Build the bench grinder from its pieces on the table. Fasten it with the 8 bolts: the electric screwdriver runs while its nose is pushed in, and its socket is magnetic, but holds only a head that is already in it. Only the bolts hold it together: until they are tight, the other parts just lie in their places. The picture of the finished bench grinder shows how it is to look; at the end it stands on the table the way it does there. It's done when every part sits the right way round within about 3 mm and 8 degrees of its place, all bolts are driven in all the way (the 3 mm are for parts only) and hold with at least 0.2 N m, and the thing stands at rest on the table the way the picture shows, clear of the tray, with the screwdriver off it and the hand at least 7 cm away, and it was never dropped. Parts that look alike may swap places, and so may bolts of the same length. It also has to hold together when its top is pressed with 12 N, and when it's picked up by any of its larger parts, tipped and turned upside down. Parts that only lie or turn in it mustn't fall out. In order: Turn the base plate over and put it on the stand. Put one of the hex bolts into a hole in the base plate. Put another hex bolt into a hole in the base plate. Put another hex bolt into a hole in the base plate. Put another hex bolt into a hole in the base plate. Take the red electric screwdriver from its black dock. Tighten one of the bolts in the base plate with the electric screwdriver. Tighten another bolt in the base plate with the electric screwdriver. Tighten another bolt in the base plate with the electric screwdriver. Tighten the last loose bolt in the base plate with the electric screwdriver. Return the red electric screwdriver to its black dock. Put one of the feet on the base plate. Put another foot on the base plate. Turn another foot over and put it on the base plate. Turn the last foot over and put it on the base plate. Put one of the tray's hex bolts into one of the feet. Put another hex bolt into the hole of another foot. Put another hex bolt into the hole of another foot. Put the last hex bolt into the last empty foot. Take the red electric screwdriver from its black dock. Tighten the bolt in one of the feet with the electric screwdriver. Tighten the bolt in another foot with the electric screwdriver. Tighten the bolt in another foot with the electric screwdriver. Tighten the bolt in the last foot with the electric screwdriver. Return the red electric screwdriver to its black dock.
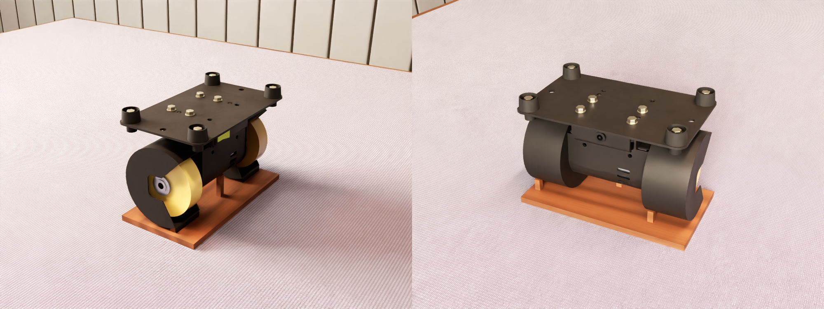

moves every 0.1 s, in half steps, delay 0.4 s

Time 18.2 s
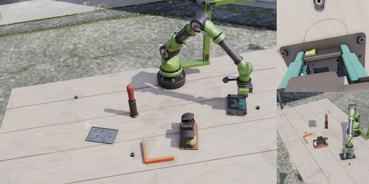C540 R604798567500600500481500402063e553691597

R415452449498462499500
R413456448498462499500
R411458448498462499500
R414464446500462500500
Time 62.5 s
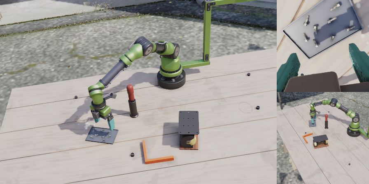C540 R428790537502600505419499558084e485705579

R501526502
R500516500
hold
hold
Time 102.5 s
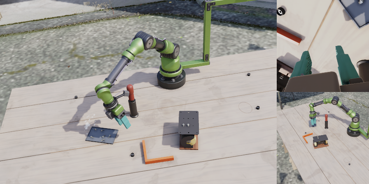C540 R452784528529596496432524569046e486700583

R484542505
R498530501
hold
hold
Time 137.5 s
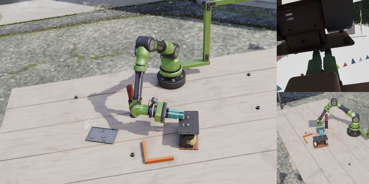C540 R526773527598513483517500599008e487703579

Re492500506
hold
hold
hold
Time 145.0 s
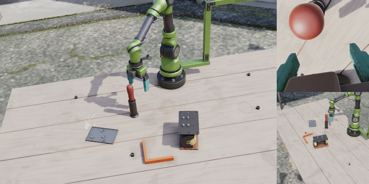C540 R472768579500600499423501564094e516672632

R500500500
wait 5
R499500498500500500468
R495502494
R491504487
R482506476
R478506470501500502500
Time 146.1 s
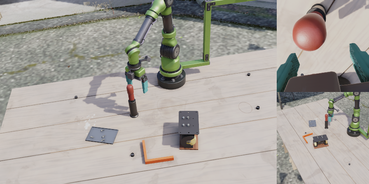C540 R471768578500600499423501564094e514672630

R478508468
R480508469500500500500
R479506473
R481504480
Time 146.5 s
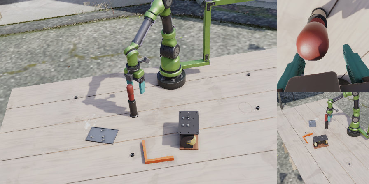C540 R469769574500600499423501564064e512672626

R488504486
R494502492
R497500497
hold
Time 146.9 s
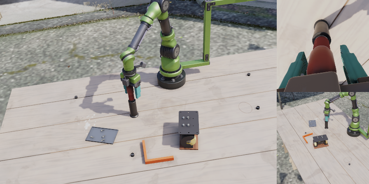C540 R464770568500600500423500564062e508674619

hold
R500500500500500500460
R500500500500500500460
R500500500500500500460
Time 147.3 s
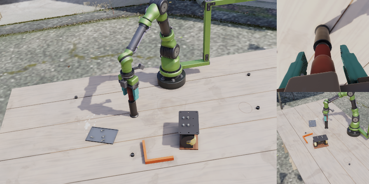C540 R462771566500600500423500564062e506675617

hold
R500500500500500500460
R500500500500500500490
R500500500500500500490
R500500500500500500490
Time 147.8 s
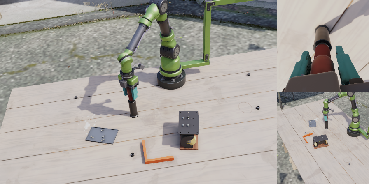C540 R462771566500600500423500564039e506675617

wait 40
R500496500
R501484502
R501466502
R500444500
R499428498
R500424500
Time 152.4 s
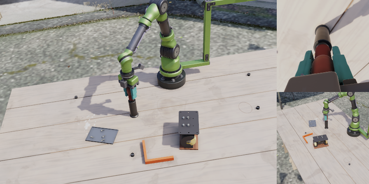C540 R462771566500600500423500564035e506675617

R500428500
R500432500
R506440506
R523458522
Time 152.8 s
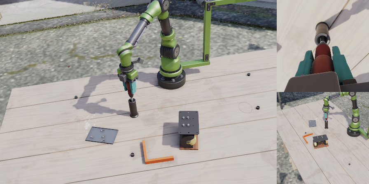C540 R462760566500600500423500564035e509673622

R541478523
R552490495500498500500
R557492463
R562492442500496500500
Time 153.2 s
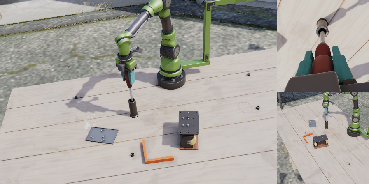C540 R463745567500600500423500564035e512673626

R569494431500496500500
R574496429500496500500
R577496427500496500500
R578494430498496499500
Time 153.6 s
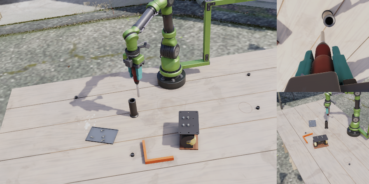C540 R474742566500600500422500563035e515672630

R576494429498496499500
R574494429501496498500
R572496430501496498500
R572496430498496499500
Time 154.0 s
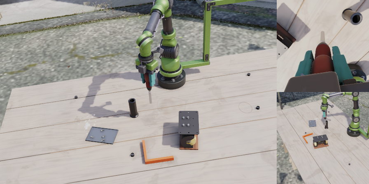C540 R489741550499600501420499561035e514673623

R569496431498496499500
R562496440498496499500
R549498450
R530506463500498500500
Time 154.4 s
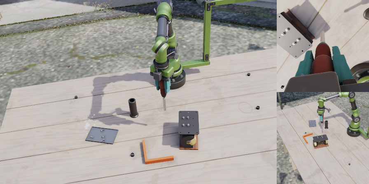C540 R506740534500600501419499558035e513675611

R512512474
R504508489
hold
hold
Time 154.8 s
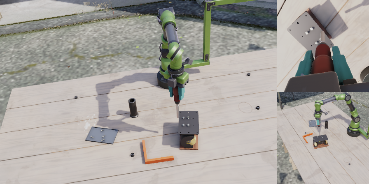C540 R519739521500600500417500556035e515680598

hold
hold
hold
hold
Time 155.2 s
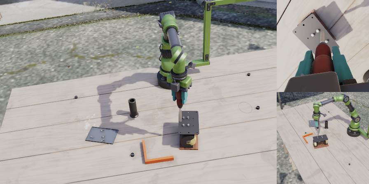C540 R521741517500600500417500556035e515682595

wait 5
R502500499
R511504491
R520508483
R517512486
R506514494
R500512500
R499512502
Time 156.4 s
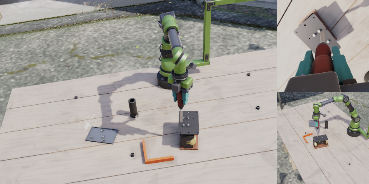C540 R522742516500600500417500556035e516683594

R500512500
R500510500
R499512502
hold
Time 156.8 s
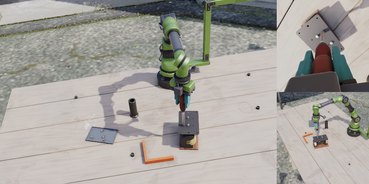C540 R524745515500600500417500556035e516684592

R499510502500500500500
R499510502
R499510502
R499510502
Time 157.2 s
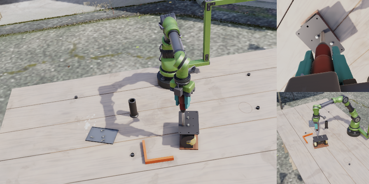C540 R524746515500600500417500556035e516684592

R499512502
hold
hold
R499510502
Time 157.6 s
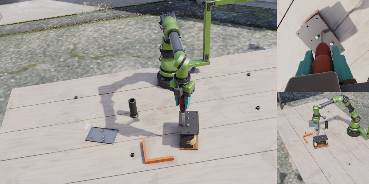C540 R524746515500600499417500556035e516684592

R499512502
hold
hold
R499512502
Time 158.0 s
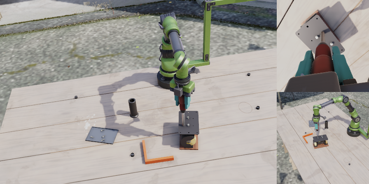C540 R524747515500600499417500556035e516684593

hold
hold
hold
R499512502
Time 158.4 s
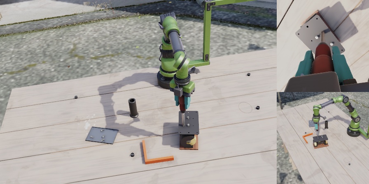C540 R524747515500600499417500556035e516684593

hold
hold
R499512502
hold
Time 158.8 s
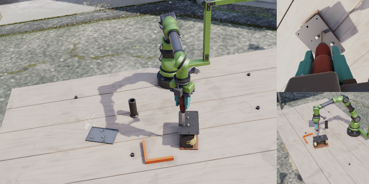C540 R524747515500600499417500556035e516684593

hold
R499512502
hold
R499512502
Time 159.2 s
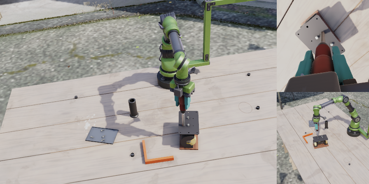C540 R524747515500600499417500556035e516684593

hold
R499512502
hold
R499512502
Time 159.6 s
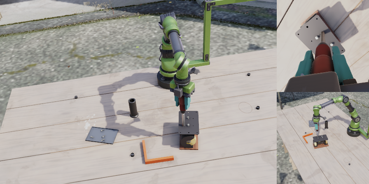C540 R524748515500600499417500556035e516684593

hold
hold
hold
hold
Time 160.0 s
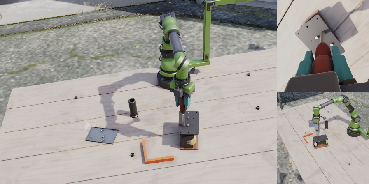C540 R524748515500600499416500555035e516684593

hold
hold
hold
hold
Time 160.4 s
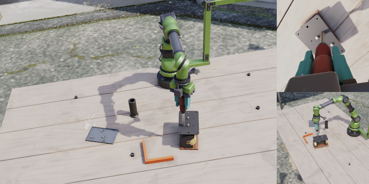C540 R524748515500600499417500556035e516684593

Re531500501
hold
R499514502
hold
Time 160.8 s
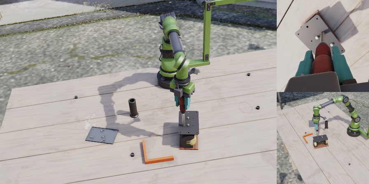C540 R524748515500600499417500556035e516684593

hold
hold
hold
hold
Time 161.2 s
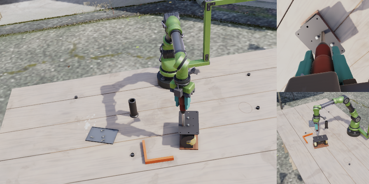C540 R524748515500600499417501556035e520683593

hold
hold
hold
hold
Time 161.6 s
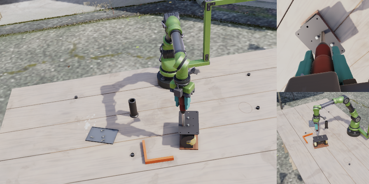C540 R524748515500600499417501556035e520683593

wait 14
R499508502
R499500502
R500488500
R500476500
R503468503
R512472508
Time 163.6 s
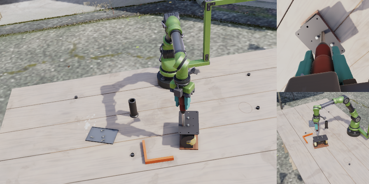C540 R524748515500600499417501556035e520683593

R514484509
R507494504
R501498502
hold
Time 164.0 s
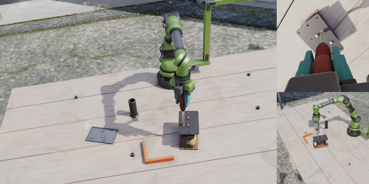C540 R524743515500600500417500556035e520683593

hold
hold
hold
hold
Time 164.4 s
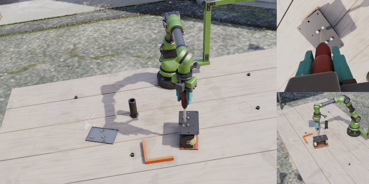C540 R526741516500600500417500556035e521683594

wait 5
R502500499
R513504491
R524508484
R519512487
R508512494
R501512498
R499512502
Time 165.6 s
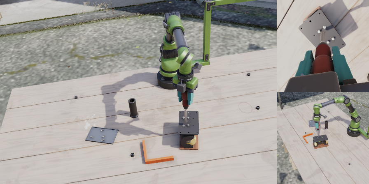C540 R528742515500600500417500556035e521683593

R499514502
hold
R499510502
hold
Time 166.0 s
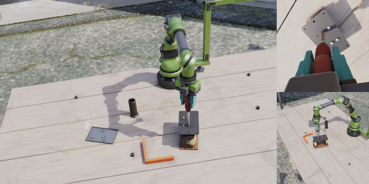C540 R529745514500600500417500556035e522685591

R501510502
R502512501
hold
hold
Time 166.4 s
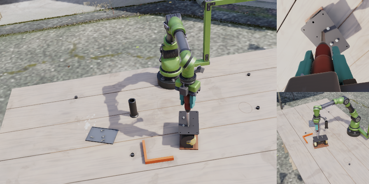C540 R529745514499600500417499556035e522684592

R501512502
hold
hold
hold
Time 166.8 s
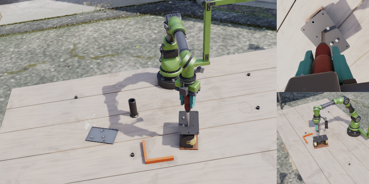C540 R529746514499600500417500556035e522684592

hold
R500512500
hold
hold
